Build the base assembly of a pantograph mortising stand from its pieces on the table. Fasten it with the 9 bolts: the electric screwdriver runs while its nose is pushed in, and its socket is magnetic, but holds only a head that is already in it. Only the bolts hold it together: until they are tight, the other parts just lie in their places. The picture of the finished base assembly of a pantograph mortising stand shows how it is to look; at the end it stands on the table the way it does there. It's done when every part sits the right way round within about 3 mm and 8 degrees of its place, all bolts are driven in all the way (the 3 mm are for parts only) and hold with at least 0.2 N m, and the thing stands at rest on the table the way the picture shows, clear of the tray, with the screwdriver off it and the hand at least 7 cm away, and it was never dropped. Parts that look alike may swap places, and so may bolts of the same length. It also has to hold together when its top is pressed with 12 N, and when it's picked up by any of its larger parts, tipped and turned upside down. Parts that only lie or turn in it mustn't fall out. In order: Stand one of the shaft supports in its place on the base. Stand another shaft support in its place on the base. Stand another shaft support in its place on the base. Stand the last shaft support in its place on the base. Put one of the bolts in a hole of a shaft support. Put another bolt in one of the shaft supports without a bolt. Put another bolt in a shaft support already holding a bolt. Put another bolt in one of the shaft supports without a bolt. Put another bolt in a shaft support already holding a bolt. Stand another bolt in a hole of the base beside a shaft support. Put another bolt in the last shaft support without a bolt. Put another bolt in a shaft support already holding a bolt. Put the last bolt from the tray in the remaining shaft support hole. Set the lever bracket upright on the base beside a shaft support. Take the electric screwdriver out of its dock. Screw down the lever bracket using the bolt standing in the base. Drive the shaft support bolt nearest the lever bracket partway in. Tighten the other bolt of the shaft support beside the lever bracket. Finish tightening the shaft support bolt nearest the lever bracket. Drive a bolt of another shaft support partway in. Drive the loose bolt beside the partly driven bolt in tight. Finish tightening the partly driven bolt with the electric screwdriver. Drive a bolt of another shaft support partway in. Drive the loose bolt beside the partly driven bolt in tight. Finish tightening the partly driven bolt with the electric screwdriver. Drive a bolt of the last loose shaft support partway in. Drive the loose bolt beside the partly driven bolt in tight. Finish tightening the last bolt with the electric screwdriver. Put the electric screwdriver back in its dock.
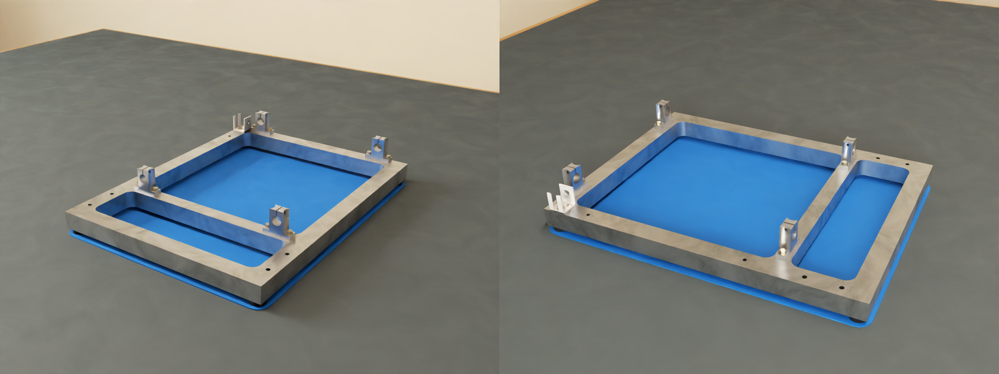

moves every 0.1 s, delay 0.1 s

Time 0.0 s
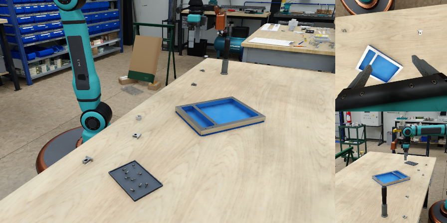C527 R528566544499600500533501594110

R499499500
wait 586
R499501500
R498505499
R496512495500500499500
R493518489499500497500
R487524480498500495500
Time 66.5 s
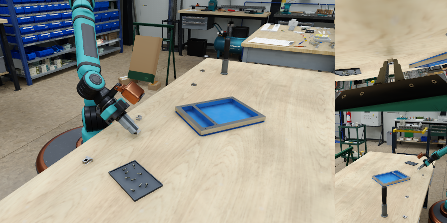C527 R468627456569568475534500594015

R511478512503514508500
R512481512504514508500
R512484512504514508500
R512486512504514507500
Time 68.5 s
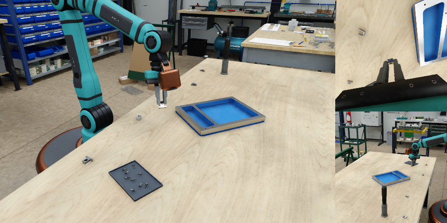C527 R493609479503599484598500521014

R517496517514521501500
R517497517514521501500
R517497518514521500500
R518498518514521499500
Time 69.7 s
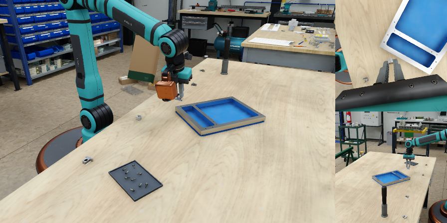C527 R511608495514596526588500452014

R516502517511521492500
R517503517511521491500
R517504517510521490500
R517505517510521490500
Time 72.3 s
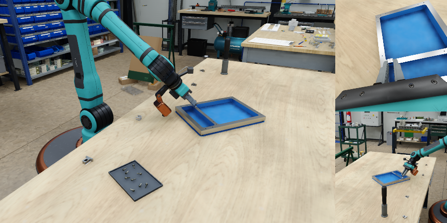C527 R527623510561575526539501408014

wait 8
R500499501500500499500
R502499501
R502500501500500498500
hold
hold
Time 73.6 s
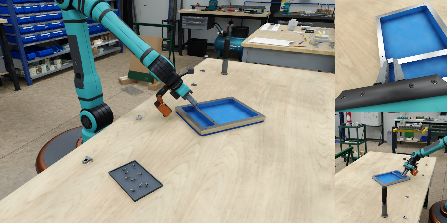C527 R528623510562574526539500408014

R499500500
R499501500
hold
R500501500
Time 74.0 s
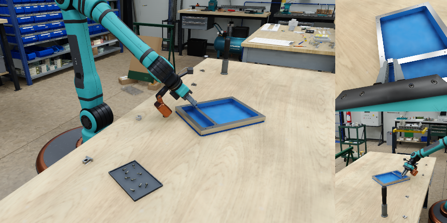C527 R528624510562574526539500408014

R499501501
hold
R499500501
R499499500
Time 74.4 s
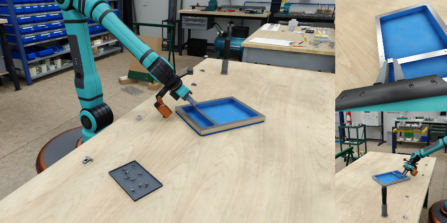C527 R528624510562573526539500408014

hold
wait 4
R500499501500500500515
R500499501500500500508
hold
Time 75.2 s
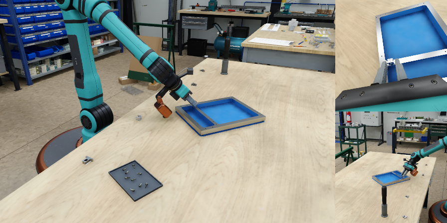C527 R528624510562574526539500408030

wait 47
R499497500
R499493500
R498487500
R497480499500499501500
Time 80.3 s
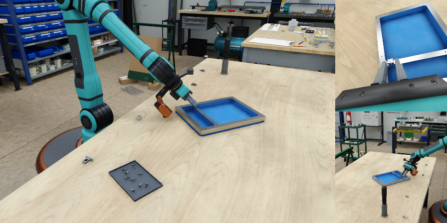C527 R528623510562574526539500408022

R496476497499496502500
R492479492499491503500
R488485489497486505500
R483491485496482506500
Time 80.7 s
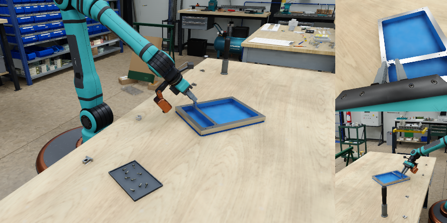C527 R526616509559575529544500410022

R481493482495479507500
R480495481495477508500
R480496480494477508504
R480497480493477508500
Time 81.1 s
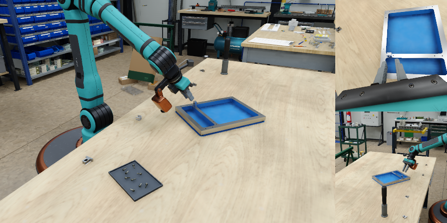C527 R521615504547580536561500421022

R479497480493477507500
R478498480493476506500
R478499480492476506500
R479499480491476505500
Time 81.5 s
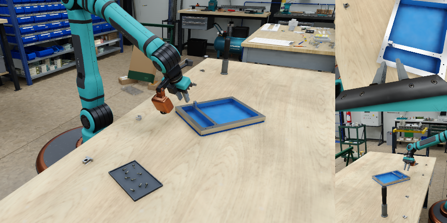C527 R515614497531586540579500439026

R479498480491476505500
R479499481491477504500
R479500481491477504500
R479500481490477503500
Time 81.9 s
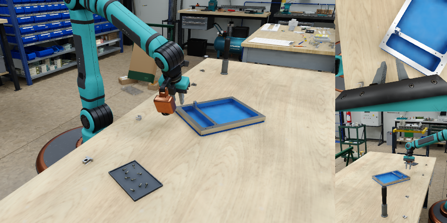C527 R507614490514592537594500465026

R479500481490476503500
R478500481490476502500
R478500481490477501500
R478500480490477500500
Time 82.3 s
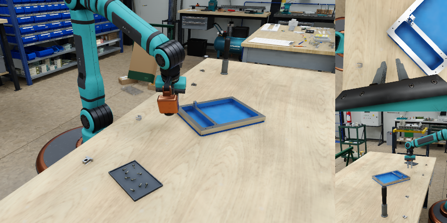C527 R500614483502596529600500491026

R479500481490477500500
R479501481490477499500
R479501481490477499500
R478501481490477498500
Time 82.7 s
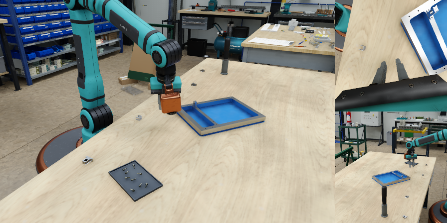C527 R494615477497598519599500517026

R478500481490477497500
R478500481490477496500
R478500480490476496500
R478501480491476495500
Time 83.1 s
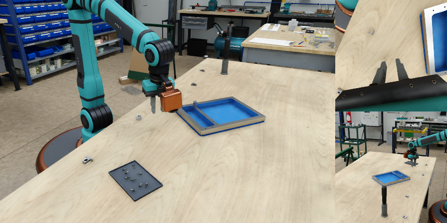C527 R487615470497600507591500542026

R478501481491477495500
R479500481492477494500
R479501481492477494500
R479501480492477493500
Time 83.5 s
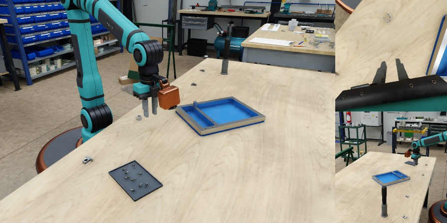C527 R481616464501600499578500562026

R479501480493477493500
R479500480493477492500
R479501480494477492500
R479501480494477491500
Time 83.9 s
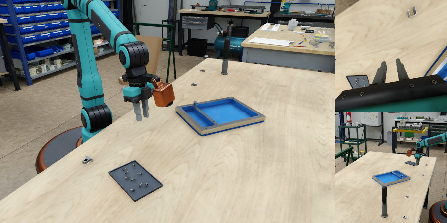C527 R474616458510599493559500580026

R479502479495477491500
R479503480496477491500
R478503481496477491500
R478502481497477491500
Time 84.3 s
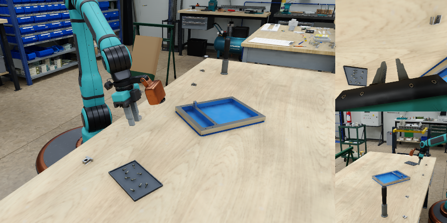C527 R467617451523597492536499593026

R478501481497477491500
R479501480498477490500
R480502479499477490500
R480502479500477490500
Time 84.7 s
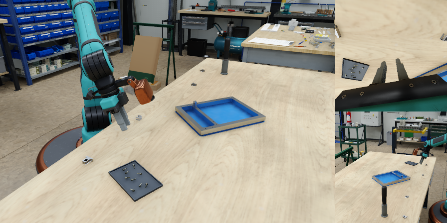C527 R460618444536593497508500600026

R480502479501477491500
R480502480501477491500
R480502481502477491500
R479502481502476491500
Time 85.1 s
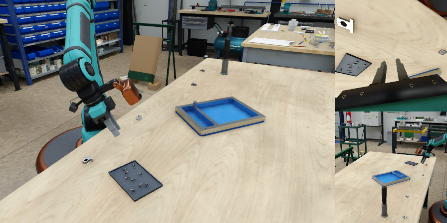C527 R454619438544589507485499599026

R479501482503476491500
R478501482504476491500
R479501483505477491500
R478502482505477492500
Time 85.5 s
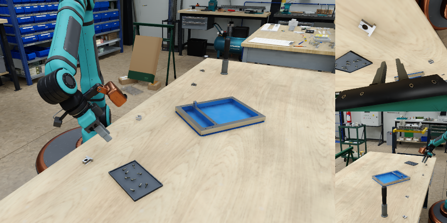C527 R447620431550583525456500590026

R479503482506477492500
R479504482506477492500
R479504481507477493500
R479503482507478494500
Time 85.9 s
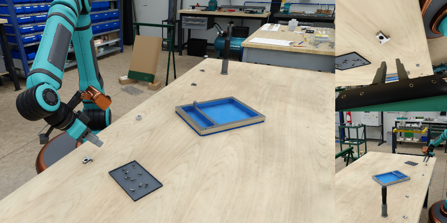C527 R440621425549576542435500576026

R481503483507479494500
R483503485506481495500
R486503488505484496500
R490502491504489498500
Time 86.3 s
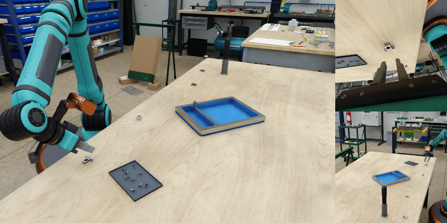C527 R435622420543570557420500560026

R493501495503493499500
hold
hold
hold
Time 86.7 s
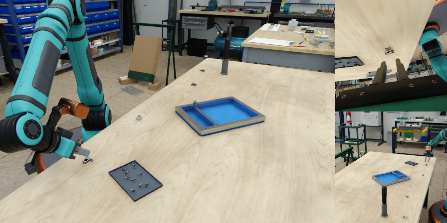C527 R432623417538567564414500552026

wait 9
R500500501
R501504501
R502509501
R501514501499500500500
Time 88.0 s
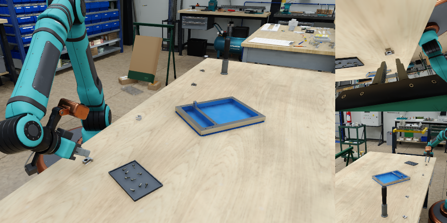C527 R432625417538567564414499552026

R500516502
R499514502
R500511501
R500508501
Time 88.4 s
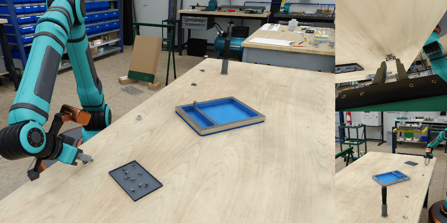C527 R432629417538567563414500552026

R500506501
R500504501
R499502501
hold
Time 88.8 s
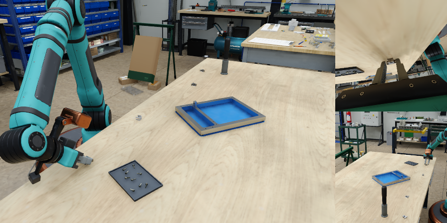C527 R433632417538567563414500552026

hold
R500499501
R500499501
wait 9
R499499501500500500474
hold
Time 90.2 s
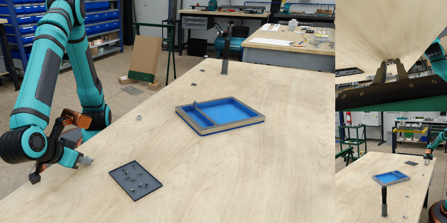C527 R432632417538567563414500552026

hold
hold
R500498501
R500494501
R501488501
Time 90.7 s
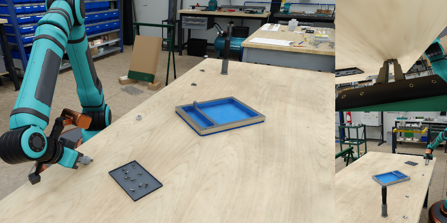C527 R432632417538567564414500552015

R504480504499500501500
R509473508498501501500
R519470517495502503500
R530469525492504505500
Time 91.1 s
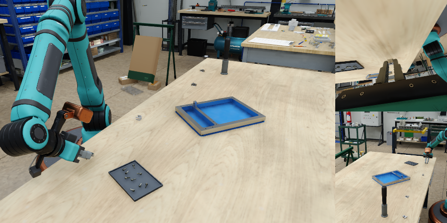C527 R435625419537569562415499552015

R540472533489505506500
R547476538488506507500
R550481540487506508500
R551484542487506508500
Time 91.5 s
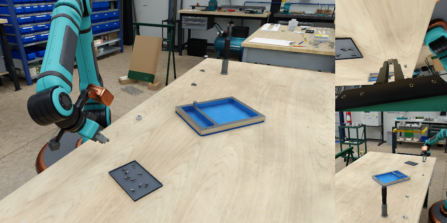C527 R449617430534579551418499557014

R551485542487506509500
R551486543487507509500
R552487543487507509500
R553488543487507509500
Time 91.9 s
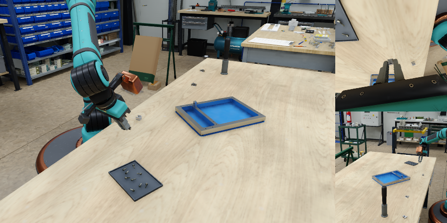C527 R464613441528588538422498562014

R553490543488506509500
R553491543488507509500
R553492543488507510500
R553494543488507510500
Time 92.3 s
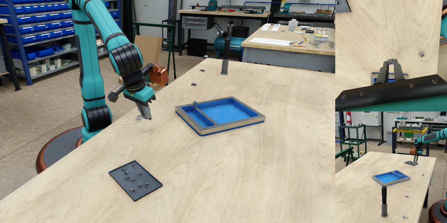C527 R481611455520595523427499568014

R553495543488506510500
R553496542489506510500
R554495542489506511500
R554495542489506511500
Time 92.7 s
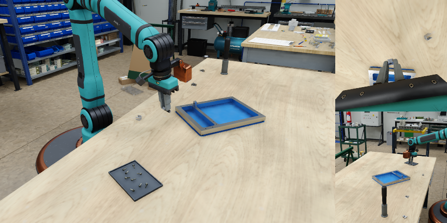C527 R501609470507599508432499574014

R555496543490506511500
R554497543490506511500
R555498543490507512500
R555498543490507512500
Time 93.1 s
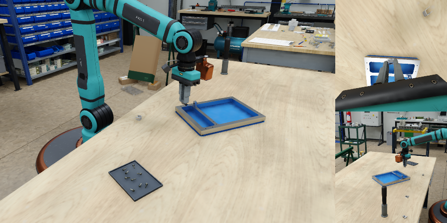C527 R518608483494600495438500578014

R554499543491507512500
R552499542491506513500
R551500542491506513500
R551501543491506513500
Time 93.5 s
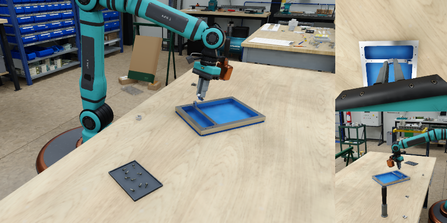C527 R534608495481597487443500582014

R551503543491506513500
R551504543492507513500
R551505542492507514500
R552505542492507514500
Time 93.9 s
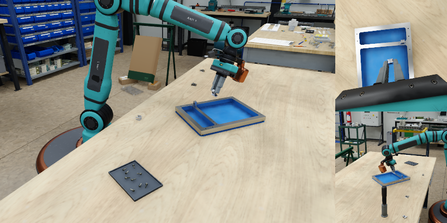C527 R553609510463591479450500587014

R551506541493506514500
R551507541493506514500
R549511539493506514500
R546515537494506513500
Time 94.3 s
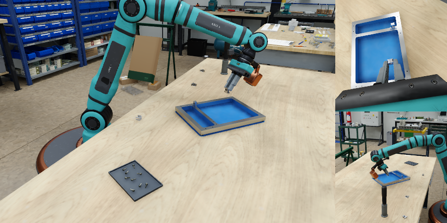C527 R568611522450583475455500590014

R537520529495505511500
R526524521497504508500
R514523510
R505519504
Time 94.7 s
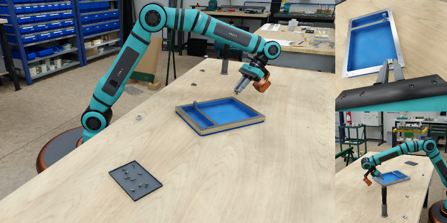C527 R581619532438574473461500592014

R500511501
R499505500
hold
hold
